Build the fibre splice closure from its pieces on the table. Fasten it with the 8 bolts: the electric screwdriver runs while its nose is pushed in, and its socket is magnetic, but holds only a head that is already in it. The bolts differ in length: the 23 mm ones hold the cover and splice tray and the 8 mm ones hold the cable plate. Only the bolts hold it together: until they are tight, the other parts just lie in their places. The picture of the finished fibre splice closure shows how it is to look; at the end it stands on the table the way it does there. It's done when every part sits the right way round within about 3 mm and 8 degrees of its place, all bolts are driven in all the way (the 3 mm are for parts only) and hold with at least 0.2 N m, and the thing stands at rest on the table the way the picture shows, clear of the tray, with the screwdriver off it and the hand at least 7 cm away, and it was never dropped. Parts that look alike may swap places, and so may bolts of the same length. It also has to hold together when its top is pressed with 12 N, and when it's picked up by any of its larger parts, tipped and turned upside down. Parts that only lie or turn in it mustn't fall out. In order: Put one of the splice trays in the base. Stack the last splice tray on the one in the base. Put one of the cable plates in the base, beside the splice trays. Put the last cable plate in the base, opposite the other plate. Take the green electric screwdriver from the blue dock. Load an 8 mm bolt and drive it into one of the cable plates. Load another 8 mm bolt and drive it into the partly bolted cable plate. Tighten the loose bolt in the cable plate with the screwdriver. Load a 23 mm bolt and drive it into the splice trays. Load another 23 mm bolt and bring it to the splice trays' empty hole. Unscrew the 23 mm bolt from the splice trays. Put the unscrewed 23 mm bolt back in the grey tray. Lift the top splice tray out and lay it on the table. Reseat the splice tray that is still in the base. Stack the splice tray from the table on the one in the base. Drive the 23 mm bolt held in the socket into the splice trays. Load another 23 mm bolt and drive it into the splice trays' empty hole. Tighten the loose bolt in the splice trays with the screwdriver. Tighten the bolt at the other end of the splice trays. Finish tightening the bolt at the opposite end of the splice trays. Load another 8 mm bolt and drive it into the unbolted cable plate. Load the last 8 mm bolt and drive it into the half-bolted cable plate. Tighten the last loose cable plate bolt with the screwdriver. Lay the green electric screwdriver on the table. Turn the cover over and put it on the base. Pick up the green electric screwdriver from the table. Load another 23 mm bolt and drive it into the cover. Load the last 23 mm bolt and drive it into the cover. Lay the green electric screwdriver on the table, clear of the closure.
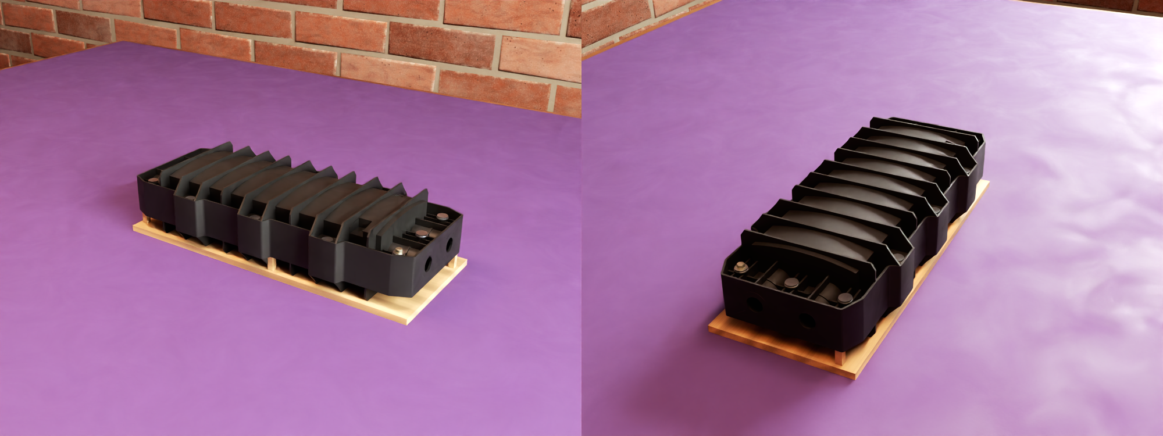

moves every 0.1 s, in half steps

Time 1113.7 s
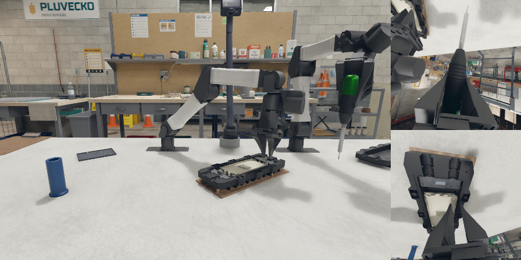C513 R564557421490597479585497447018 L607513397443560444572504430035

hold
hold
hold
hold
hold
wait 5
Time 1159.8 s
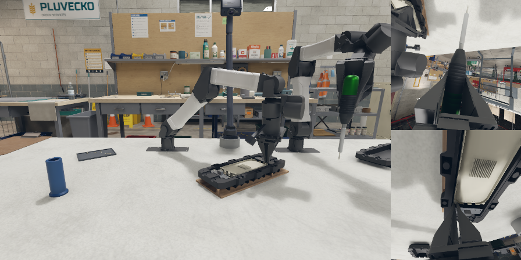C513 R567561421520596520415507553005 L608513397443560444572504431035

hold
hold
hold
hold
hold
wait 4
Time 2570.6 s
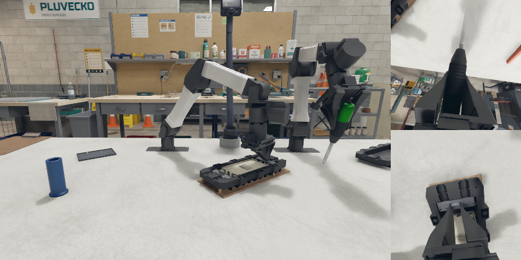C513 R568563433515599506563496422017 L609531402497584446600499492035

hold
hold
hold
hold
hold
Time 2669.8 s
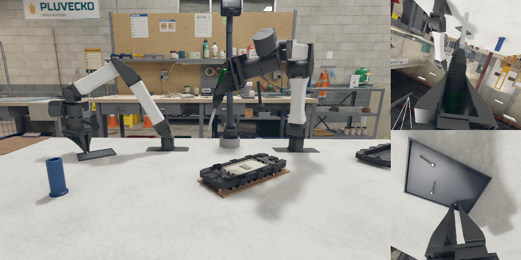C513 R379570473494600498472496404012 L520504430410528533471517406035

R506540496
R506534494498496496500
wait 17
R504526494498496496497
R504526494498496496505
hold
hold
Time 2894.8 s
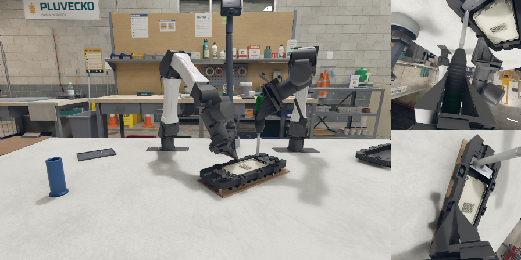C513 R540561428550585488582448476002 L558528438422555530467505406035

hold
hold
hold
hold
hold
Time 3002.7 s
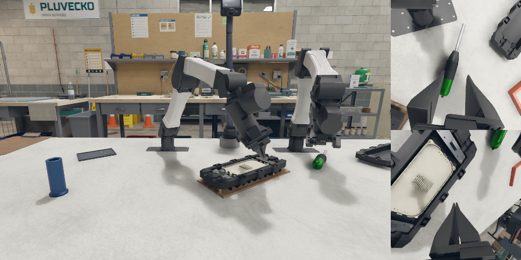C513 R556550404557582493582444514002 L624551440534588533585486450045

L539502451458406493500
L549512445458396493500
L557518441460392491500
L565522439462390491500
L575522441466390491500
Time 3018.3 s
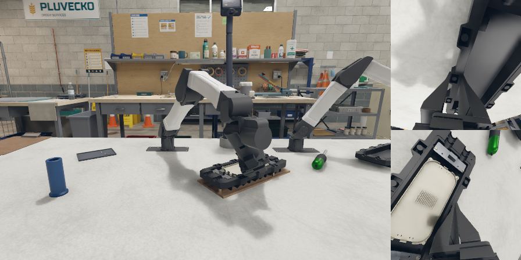C513 R556560407559578521581443485002 L707568446507599510453495588023

hold
R500504498
hold
hold
hold
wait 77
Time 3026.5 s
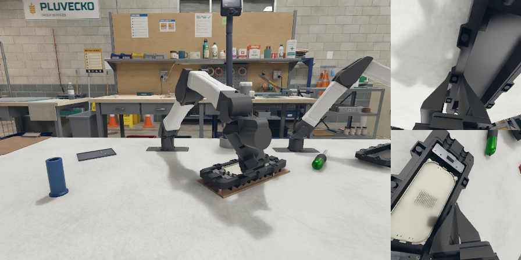C513 R556560407560577521580442484002 L707568446507599510453495588023

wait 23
R500502500508502500505 L492518498
R498476502504502500500 L494488504502500500500
R494444502500504498513 L494452512504498496500
R494414498504508492500 L492432510504498494500
R490390494508516488513 L492416502502498494500
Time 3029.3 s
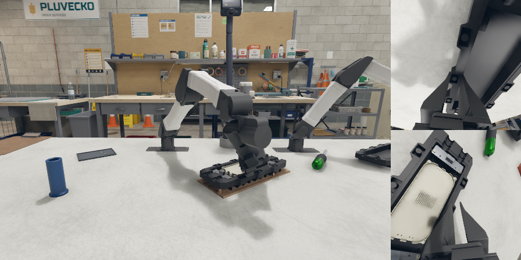C513 R556558408560577522580442484018 L706568447507599511453494588023

R488354484512524480500 L498400480492498488500
R482326476515532472511 L511388452480500478500
R473308471515538466500 L516388416471502465500
R464302473517540464500 L514394386461506457500
R456304475519540462500 L507398360451508453500
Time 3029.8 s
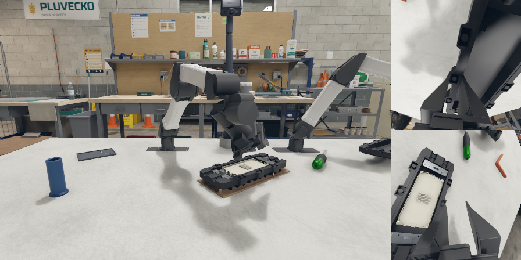C513 R552538402571569516569435468042 L706557441514599505454502589023

R452312481521538462500 L503400346445512449500
R448318487523534462500 L487402348441512453500
R444322493523532462500 L473400353441514457500
R446332493517530464500 L463394359439516459500
R448346493513528464500 L457388361439518461500
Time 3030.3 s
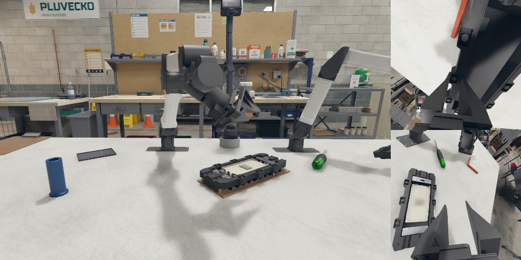C513 R543516397584555506550429450042 L702547419533592481465531589023

R462366495507522470500 L448384365437520463500
R476392496500518474500 L444384367435524465500
R498432500496512484500 L438388369435528469500
R516466502494508492500 L436394371436532473500
R522486506 L436418367440536481500
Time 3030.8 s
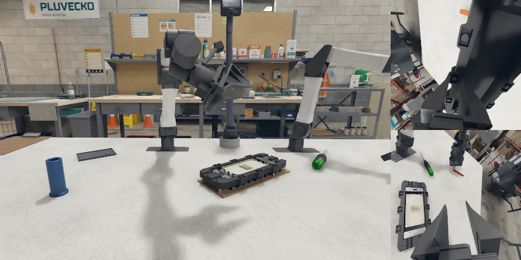C513 R537499396590543496533426442042 L689535397541576450486559580023

R520494508496502498500 L434444363446538485500
R516492510 L424452363448540489500
L414450364448542489500
L404444368448544491500
R502482508 L396442378448546491500
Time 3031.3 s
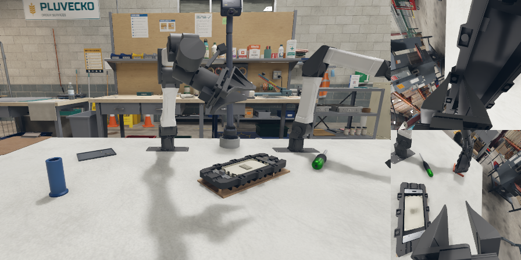C513 R540501396590543497533426441042 L674530377530561427507575565023

L390444390448546493500
L382444400450546493500
L378442410450546495500
L374438416450546495500
L369436428450548495500
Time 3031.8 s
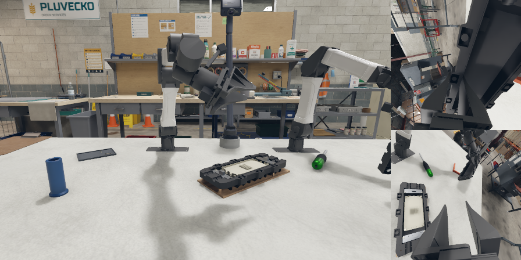C513 R540501396590543497533426441042 L654525362511544411523586545023

R502482508 L367434440450548497500
L363436452450548497500
L359438463450548497500
L356440473452550499500
L354442483452550499500
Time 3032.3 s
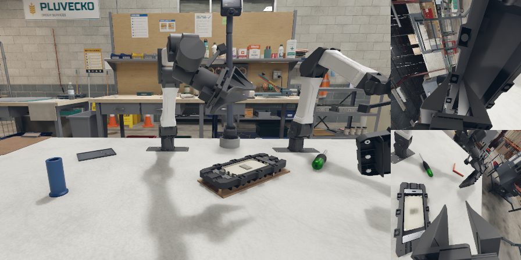C513 R540501396590543497533426441042 L630519355487525404533592520023

L354440495452550499500
L354438507452550499500
L352438517452550499500
L352438525452550499500
L353442535452550501500
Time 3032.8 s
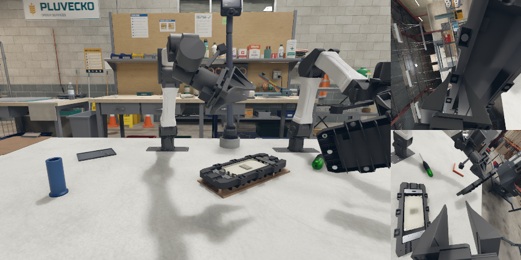C513 R540501396590543497533426441042 L604514356461508408535594493023

L355446545452550501500
L359450555454550501500
L365452564454550501500
L371450574454550503500
L377452580454550503500
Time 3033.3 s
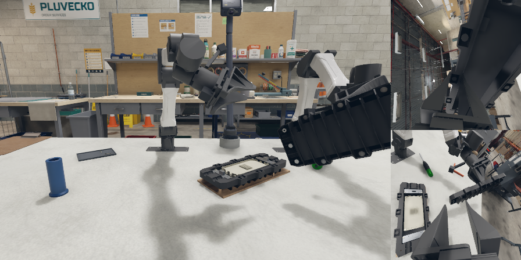C513 R540501396590543497533426441042 L580509365437492423529590468023

L382456588454550503500
L388460594456550503500
L394466600456548503500
L398472604458548503500
L408480602462544503500
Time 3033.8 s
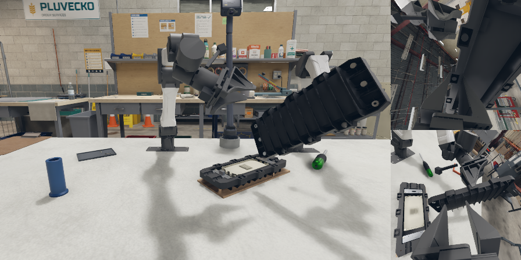C513 R540501396590543497533426441042 L560506379419480445516583446023

L420488595468538503500
L441494575476528504500
L461498555482520504500
L477496534
hold
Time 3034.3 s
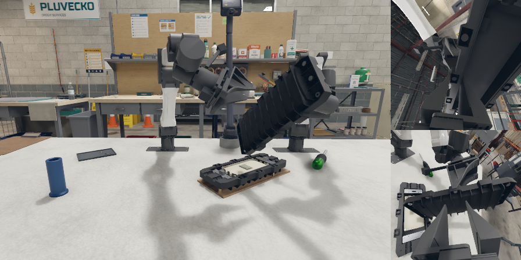C513 R540501396590543497533426441042 L548506392411475462506578437023

hold
hold
hold
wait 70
R504482506
R510484504 L498492508492502504500
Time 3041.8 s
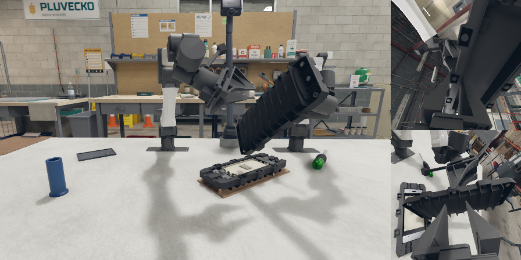C513 R540501396590543497533426441042 L548506392411475462505577437023

R518486504492502500500
R526488504
R532492507
R534496509
R532502507494502502500
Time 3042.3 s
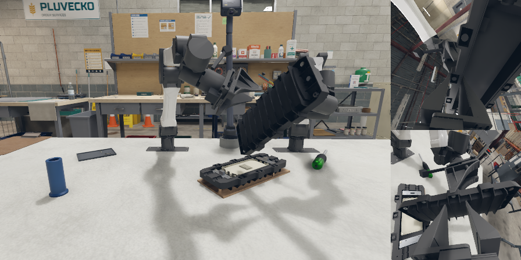C513 R544502397590543498533426441042 L548506392411475462505577437023

R528510503496502502500
R524510500498502502500
R518510498
R512510500500502502500
hold
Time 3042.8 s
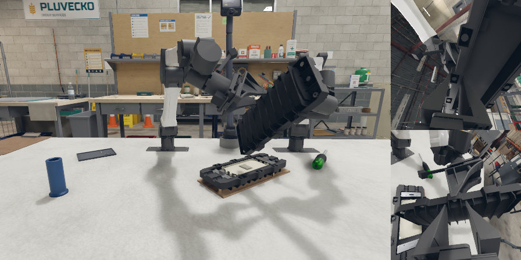C513 R547504397590543498534427441042 L548506392411475462505577437023

hold
hold
hold
hold
hold
hold
hold
hold
hold
hold
hold
hold
L498490508
hold
hold
hold
hold
hold
hold
R504504498498502502460
R504504498498502502460
R504504498498502502469
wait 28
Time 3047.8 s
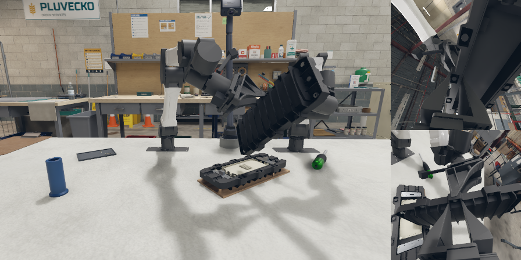C513 R547504397590543498534427441027 L548507392411475462505577437023

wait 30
R504494500496500498500 L498490506
R504482502494498496500 L498492504494502502500
R504472506492496492500 L500494502496500502500
R502462508490496490500 L500494500498500500500
R502460508
hold
hold
hold
hold
hold
hold
hold
L500494500498500500517
hold
hold
hold
hold
hold
hold
hold
hold
hold
hold
hold
hold
hold
L504490508496502502500
L512486520494504502500
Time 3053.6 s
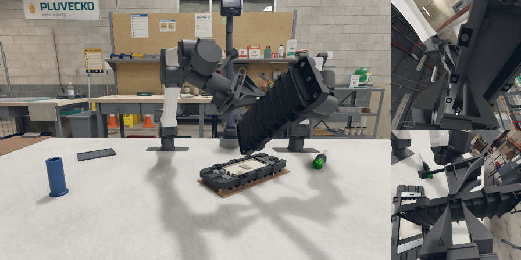C513 R547504397590543498534427441027 L549507392411475462505577437040

L519484528492506502500
L527486535492508502500
L541490539492508502500
L551490541
L553492539492504502500
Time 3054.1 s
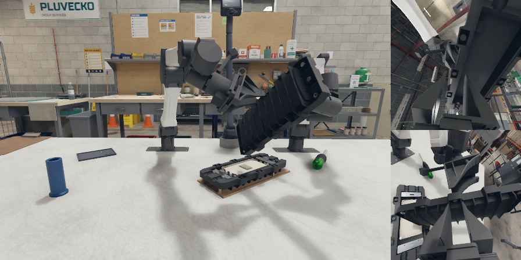C513 R547504397590543498534427441027 L554508394411475462505577437040

L547496533496502502500
L535494529
hold
L512488522494504500500
hold
